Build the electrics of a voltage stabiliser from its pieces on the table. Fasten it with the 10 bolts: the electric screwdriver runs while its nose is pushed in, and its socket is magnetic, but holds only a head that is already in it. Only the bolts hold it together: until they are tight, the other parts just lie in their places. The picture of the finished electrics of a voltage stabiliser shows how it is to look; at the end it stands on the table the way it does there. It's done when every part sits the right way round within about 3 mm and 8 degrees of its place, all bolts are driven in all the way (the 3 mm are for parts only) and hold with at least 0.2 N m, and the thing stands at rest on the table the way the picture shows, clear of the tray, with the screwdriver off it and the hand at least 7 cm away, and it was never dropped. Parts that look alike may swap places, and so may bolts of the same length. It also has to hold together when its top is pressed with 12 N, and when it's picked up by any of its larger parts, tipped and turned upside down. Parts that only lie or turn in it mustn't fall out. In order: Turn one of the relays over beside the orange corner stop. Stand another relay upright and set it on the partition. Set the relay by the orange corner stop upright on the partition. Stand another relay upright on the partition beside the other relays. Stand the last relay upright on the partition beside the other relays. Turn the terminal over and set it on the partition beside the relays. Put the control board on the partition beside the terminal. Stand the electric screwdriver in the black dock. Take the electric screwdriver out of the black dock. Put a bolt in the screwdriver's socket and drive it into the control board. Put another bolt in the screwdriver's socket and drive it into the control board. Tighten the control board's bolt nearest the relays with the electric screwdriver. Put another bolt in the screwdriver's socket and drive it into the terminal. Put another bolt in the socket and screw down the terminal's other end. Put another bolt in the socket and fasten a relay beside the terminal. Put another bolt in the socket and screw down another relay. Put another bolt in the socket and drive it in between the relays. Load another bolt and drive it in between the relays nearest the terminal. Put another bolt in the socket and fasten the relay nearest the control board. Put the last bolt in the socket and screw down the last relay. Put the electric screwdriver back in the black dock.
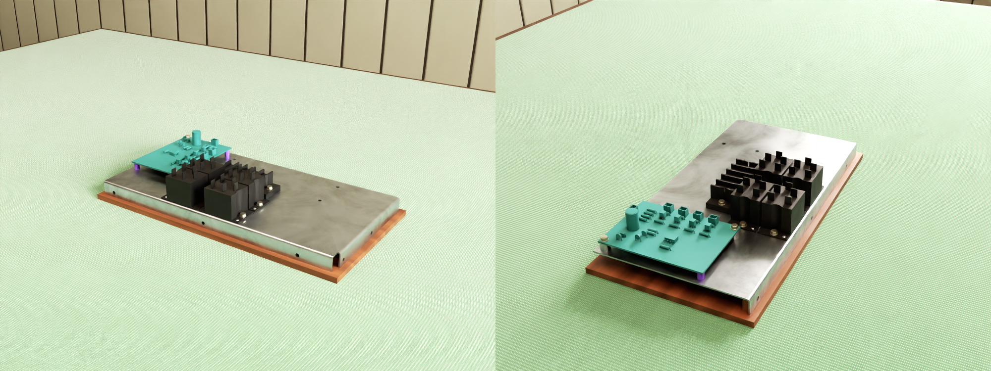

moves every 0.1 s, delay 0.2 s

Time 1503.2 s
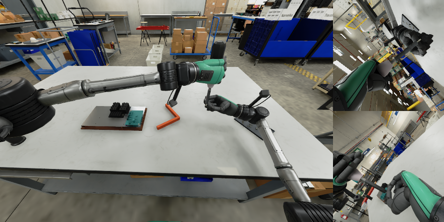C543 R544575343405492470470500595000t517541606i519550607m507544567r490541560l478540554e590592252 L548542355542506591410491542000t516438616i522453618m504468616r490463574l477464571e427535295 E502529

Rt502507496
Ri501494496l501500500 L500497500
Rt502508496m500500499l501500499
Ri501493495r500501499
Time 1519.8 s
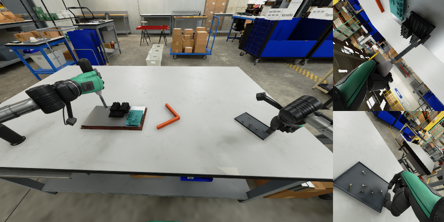C543 R619601327502600502587498549003t518534606i519560608m507543574r490540566l479539559e625562233 L422559367452513587412484455000t516438616i522453618m504468616r490463574l477464571e377540245 E502529

hold
hold
hold
hold
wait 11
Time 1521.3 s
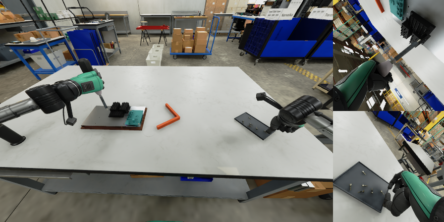C543 R619601327502600502587498549003t518534606i519560608m507543574r490540566l479539559e625562233 L422559367452513587412484455000t516438616i522453618m504468616r490463574l477464571e377540245 E502529

hold
hold
hold
hold
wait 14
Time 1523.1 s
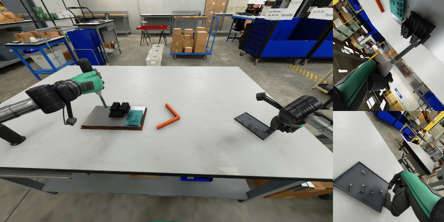C543 R619601327502600502587498549003t518534606i519560608m507543574r490540566l479539559e625562233 L422559367452513587412484455000t516438616i522453618m504468616r490463574l477464571e377540245 E502529

hold
hold
hold
hold
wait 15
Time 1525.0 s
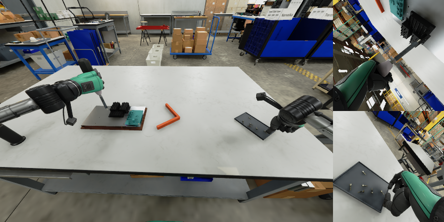C543 R619601327502600502587498549003t518534606i519560608m507543574r490540566l479539559e625562233 L422559367452513587412484455000t516438616i522453618m504468616r490463574l477464571e377540245 E502529

hold
L501501499
L501503499
L501504499
L500504499
L500505499
